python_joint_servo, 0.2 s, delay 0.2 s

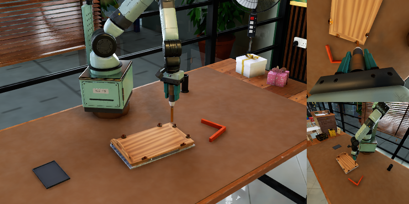R joints -20 40 -54 128 -125 -40 38, 341 -175 186, 0 1 -100, -93 37 0, 37. Camera 485 -1601 875, -14 88 -45, 99 15 -2
arm.servo_j([-0.352, 0.699, -0.936, 2.234, -2.182, -0.694, 0.662])
arm.gripper.move(0.037)

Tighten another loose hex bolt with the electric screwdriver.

arm.servo_j([-0.311, 0.643, -0.875, 2.267, -2.241, -0.636, 0.384])
arm.gripper.move(0.028)
